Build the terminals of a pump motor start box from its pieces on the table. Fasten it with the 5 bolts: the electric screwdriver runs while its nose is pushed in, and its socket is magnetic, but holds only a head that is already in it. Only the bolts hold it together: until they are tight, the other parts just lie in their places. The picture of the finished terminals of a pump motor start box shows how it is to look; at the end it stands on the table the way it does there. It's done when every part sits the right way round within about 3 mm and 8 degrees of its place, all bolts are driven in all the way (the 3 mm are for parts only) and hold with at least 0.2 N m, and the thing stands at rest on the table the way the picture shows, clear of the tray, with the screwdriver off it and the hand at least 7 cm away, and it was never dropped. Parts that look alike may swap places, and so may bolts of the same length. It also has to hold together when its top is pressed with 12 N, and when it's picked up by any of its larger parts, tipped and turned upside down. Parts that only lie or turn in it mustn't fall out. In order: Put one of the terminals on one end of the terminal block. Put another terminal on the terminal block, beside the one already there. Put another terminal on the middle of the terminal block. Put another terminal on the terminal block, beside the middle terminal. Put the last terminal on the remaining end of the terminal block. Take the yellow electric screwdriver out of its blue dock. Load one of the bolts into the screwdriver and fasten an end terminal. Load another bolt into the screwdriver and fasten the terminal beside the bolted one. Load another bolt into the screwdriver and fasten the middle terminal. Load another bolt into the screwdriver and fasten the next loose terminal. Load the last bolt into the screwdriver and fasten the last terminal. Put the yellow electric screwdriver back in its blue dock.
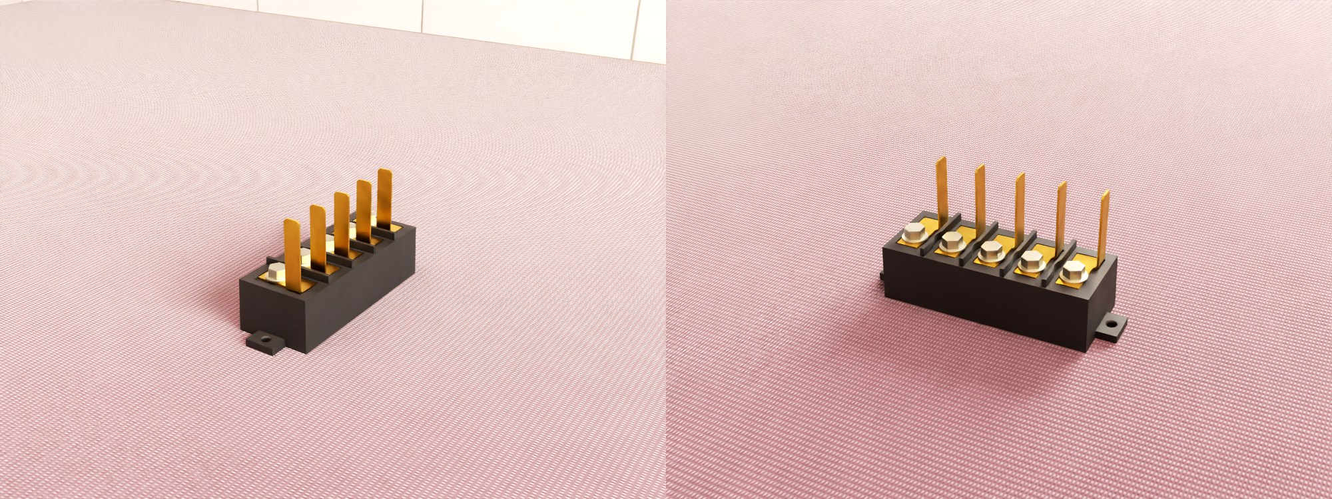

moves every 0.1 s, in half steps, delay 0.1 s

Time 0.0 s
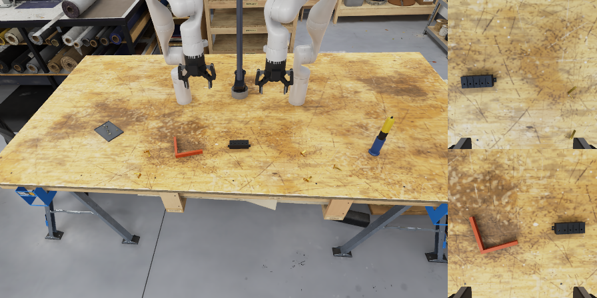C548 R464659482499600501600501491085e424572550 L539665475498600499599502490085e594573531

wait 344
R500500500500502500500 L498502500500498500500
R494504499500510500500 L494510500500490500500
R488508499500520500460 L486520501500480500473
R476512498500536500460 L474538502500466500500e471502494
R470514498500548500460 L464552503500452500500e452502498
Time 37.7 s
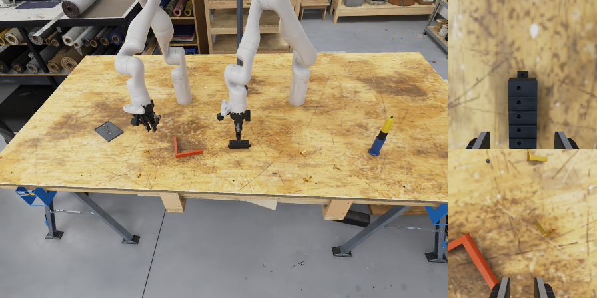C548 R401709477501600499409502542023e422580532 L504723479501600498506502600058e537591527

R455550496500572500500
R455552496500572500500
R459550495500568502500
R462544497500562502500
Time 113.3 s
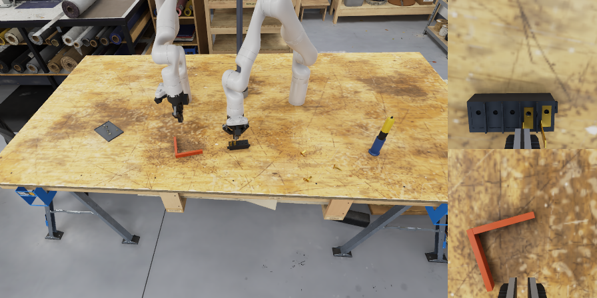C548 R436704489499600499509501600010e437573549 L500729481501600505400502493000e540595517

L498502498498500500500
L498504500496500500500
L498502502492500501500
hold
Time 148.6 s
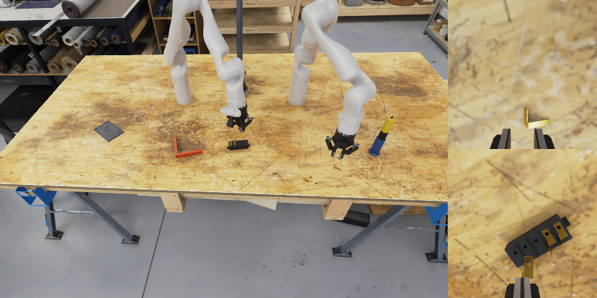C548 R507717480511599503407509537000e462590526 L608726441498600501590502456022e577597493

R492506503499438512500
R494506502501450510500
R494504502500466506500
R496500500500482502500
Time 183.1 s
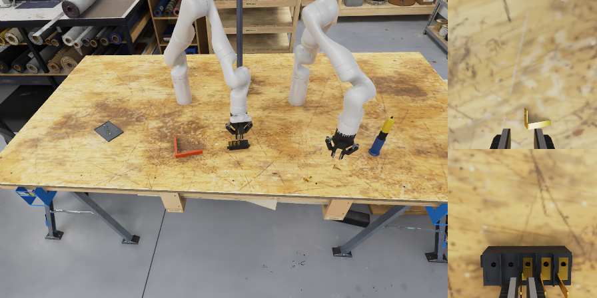C548 R505730481502600495400501491008e468594525 L609728441498600501590502456022e577598493

R500486498 L508538501
R500484500 L506542501
R500482502 L502538500
R500478500 L500530502
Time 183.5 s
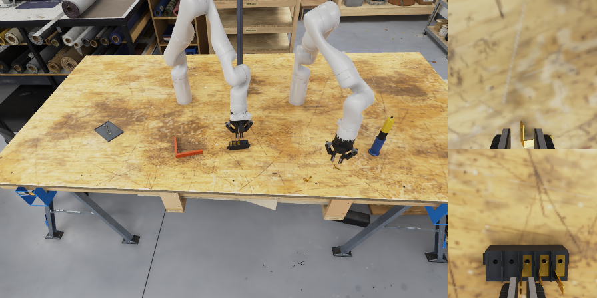C548 R504727481502600495400501491008e467592527 L610736441498600501590502456022e579602488

R500476498 L500524502
R500480500 L500516500
R500486502 L500512500500500498478
hold
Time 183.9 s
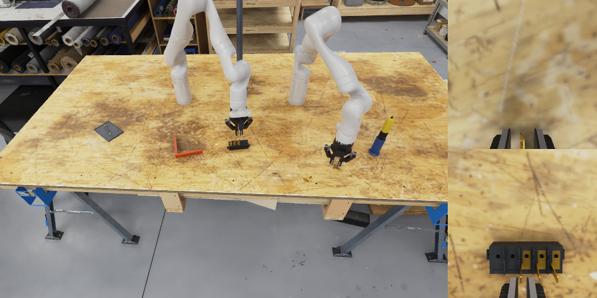C548 R505723480502600495400501491008e466590528 L610740441498600501590502456022e579604487

R500498500
hold
hold
hold
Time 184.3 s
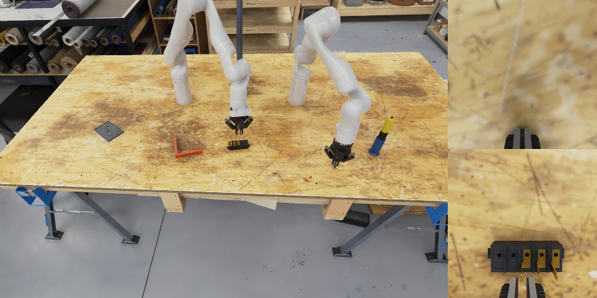C548 R505722480502600495400501491008e466590528 L610740441498600500590502456000e578604487

hold
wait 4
Le486506497
hold
hold
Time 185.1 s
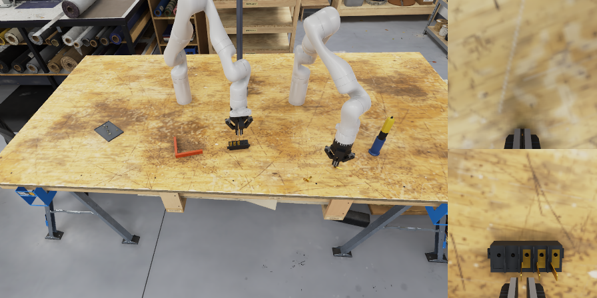C548 R505722480502600495400501491008e466590528 L610740441498600500590502456000e577605486

hold
hold
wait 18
R502494502500502496500 L498494500
R504488504499502490510 L498484502
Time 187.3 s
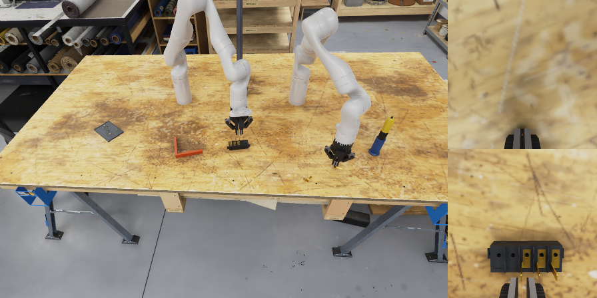C548 R505722481502600495400502492008e465590528 L610740441498600501590502456000e577604486

R508476503500504480500 L496470502498502502500
R514468503500506470500 L492460505500506502500
R514462505499508464500 L479456510500520506500
R515462507501508462500 L461456517499536512500
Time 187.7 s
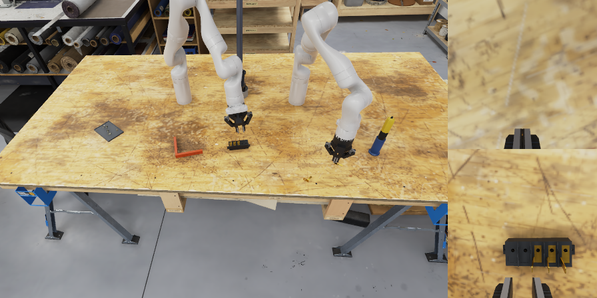C548 R507716482520598494402520496018e454585530 L607732442496600500587503450000e577599491

R515462507501508462500 L448462526499550516500e548454542
R514460505501508462500 L440464531497560518500e572452546
R515462507503508462500 L434466530494564521500e582458547
R512466505503506462500 L432470528492564521500e584468541
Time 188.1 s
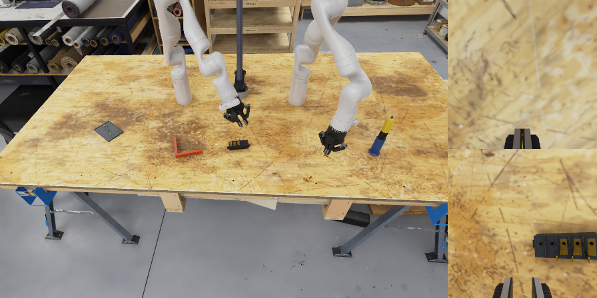C548 R510707483547588492412548502018e436582529 L593724449483598502554511417000e589590501

R512468505503506464500 L430476530490564521500e583478535
R512468505503506466500 L432480528488564521500e583486529
R512472503504504472500 L434482528486560523500e584494523
R508482501502502480500 L434482528486558523500e584502519
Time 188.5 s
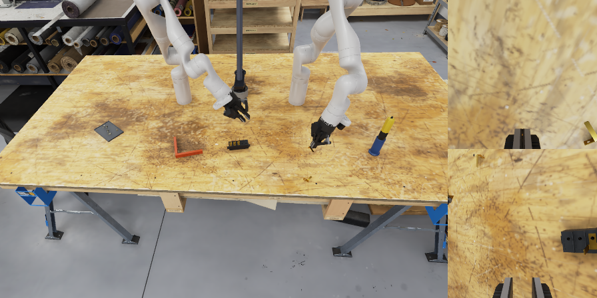C548 R513701484564576492424564506018e419584524 L579719455470595504510507401000e605586507

R506488500503502486500 L436482527484558521500e580508515
L436486527480558522500
L436488527480556522500
L434490526478554522500
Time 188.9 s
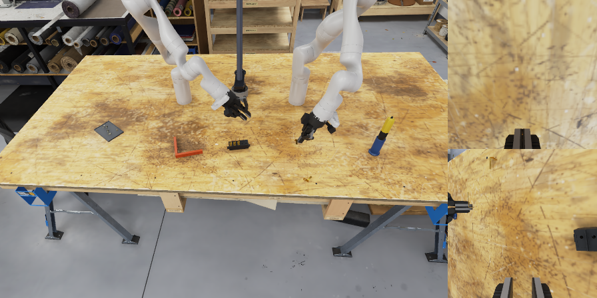C548 R513700484567574492427568507018e414586522 L566716461459591506469492405000e618588510

L434490526476554522500
L436492527474554522500
L436492525470554525500e559532491
L434494528468554525500
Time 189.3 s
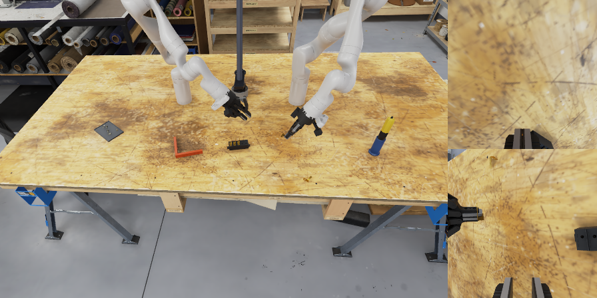C548 R513700484567574492427568507018e414587522 L553714467448585506438467429000e627592509

L430494532464556525500
L429496534462556525500
L429500534458554526500e563568467
L429504534458552526500
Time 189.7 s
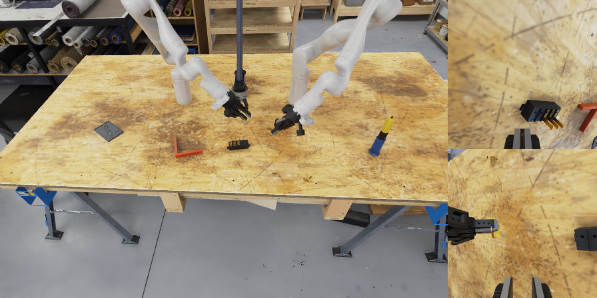C548 R513701484567573492427568507018e414587522 L540714473438578507425444465000e639602503

L432506532458548526500
L444506527464540523500
L459504519473526516500
L475502510485514509500
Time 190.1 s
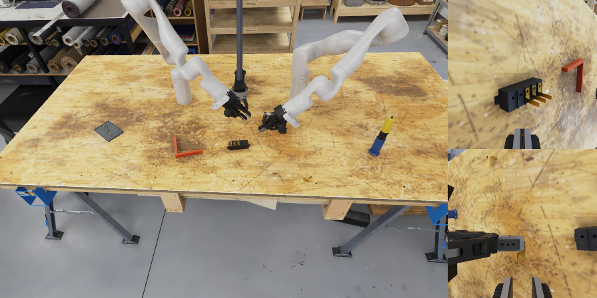C548 R513701484567574492427568507018e414587522 L528715479429570507430428503000e646616496

L486500505494508504500
hold
L500500500500500500500
hold
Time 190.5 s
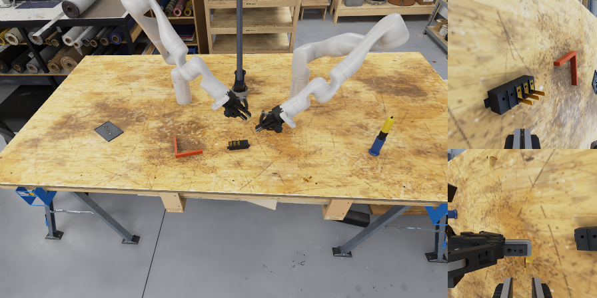C548 R513701484567574492427568507018e414587522 L527715479427568508432427508000e647618494

hold
hold
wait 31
R504506502
R510514501498500500500
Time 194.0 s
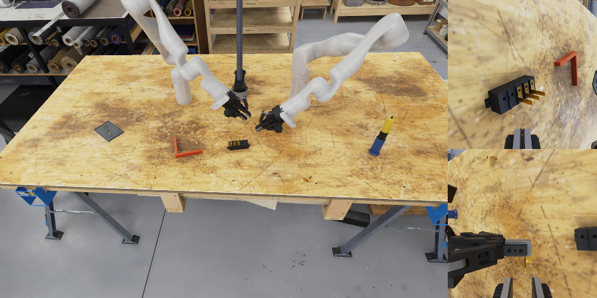C548 R513701484567574492427568507018e414587522 L527715480428568508432427507000e646618495

R516522503
R518524501
R518524503
R516522501498500498500
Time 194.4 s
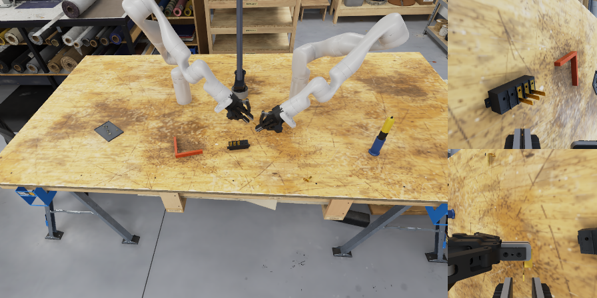C548 R517706484567574491427568507018e415590516 L527715480428569508432427507000e646618495

R516518499
R514516499
R512510499
R506508500500500500482
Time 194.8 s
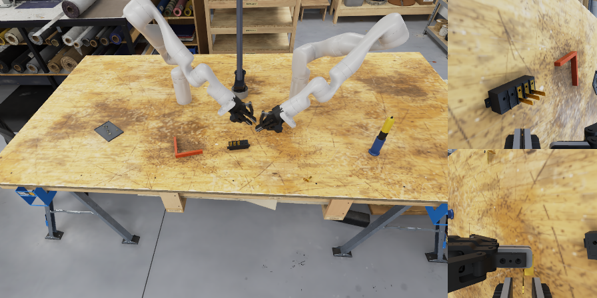C548 R520709484568573491427568506018e416594512 L527715480428569508432427507000e646618495

hold
hold
hold
hold
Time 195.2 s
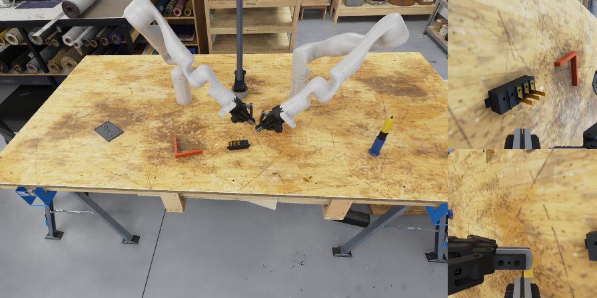C548 R520710484568573491427568506000e416594512 L527715480428568508432427507000e646618495

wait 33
L500500500500500500514
L500500500500500500504
hold
hold
L502500500
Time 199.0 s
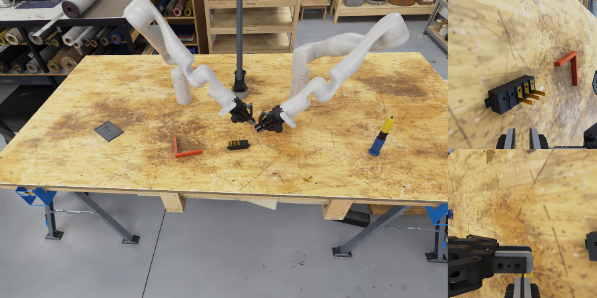C548 R520709484568573491427568506000e416594512 L527715480428568508432427507011e647618495

L506496500
L512490499
L522480496500498498500
R500502500500498504500 L531476489504496496500
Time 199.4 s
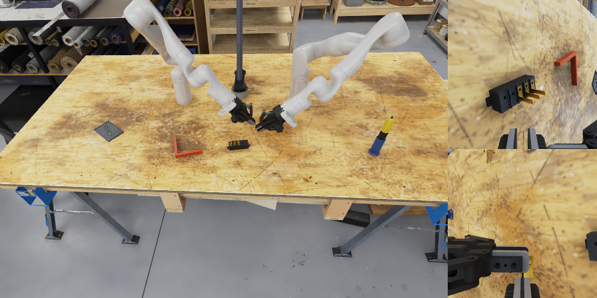C548 R520709484568573491427568506000e416594512 L529713479428569507432427507010e648616497

R496504498501498510500 L538478475507492489500
R494504499501496516500 L545486456512486481512
R490506497500494524500 L549492438518478472500
R486508495501492532500 L554500425521472466500
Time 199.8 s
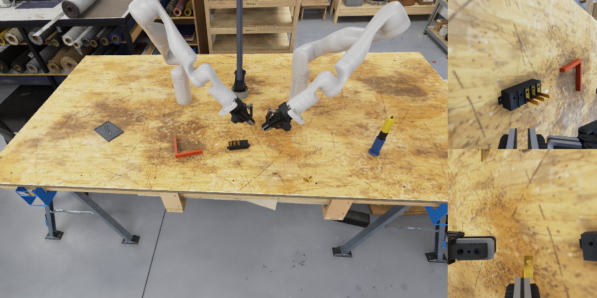C548 R519711484562578493422563505000e427589517 L537710473434575506425434497010e643605503

R484510495501492538500 L556508419521468462500
R479510494501492540500 L558514419519466462500
R479512494501492540500 L558520419517464460500
R479512492503492540500 L558526419515462461500e409486471
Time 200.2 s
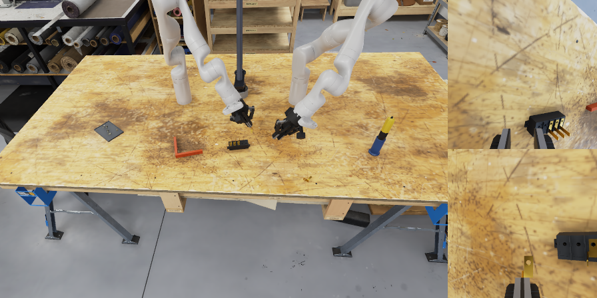C548 R515713482539592498408539500000e447585526 L550712454456590505415460466022e624596502

R482516496505490540500 L554528419513462461500
R482518496503490540500 L556532419509460461500
R484518495503490538500 L554536419507460461500
R488516495505492532500 L554538421505462461500
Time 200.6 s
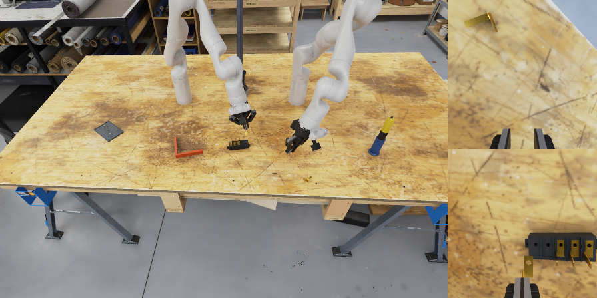C548 R512716481516599502401516495000e462589527 L559717440476597503420482443022e607597494

R490512495504494524500 L548538428503464466500
R494508499501496516500 L539536441500470470500
R498504500 L529530457498478478500
R500502500500500502500 L516520475499488486500
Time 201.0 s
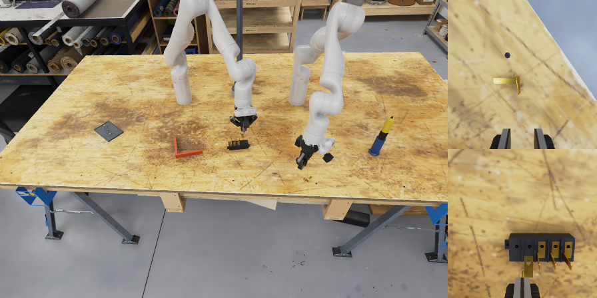C548 R510717481501600504400502491000e468593527 L569724426497600503434500425022e595603486

L509510489
hold
L500502500
hold
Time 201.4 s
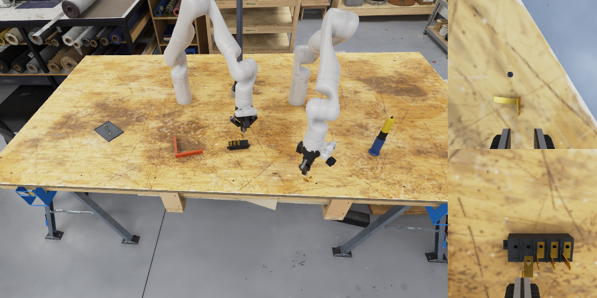C548 R510718481501600504400501491000e468593526 L570726424501600502437502423022e593604485

hold
hold
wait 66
R500502500
R500508500502500500500
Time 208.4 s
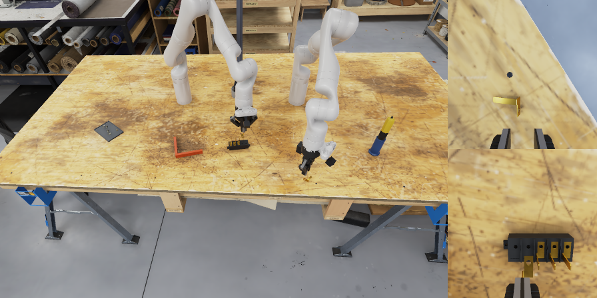C548 R510718481501600504400502491000e468593526 L570726424501600502436502423022e593604485

R498518500
R498526500502500502500
R500530500502500500500
R500532500
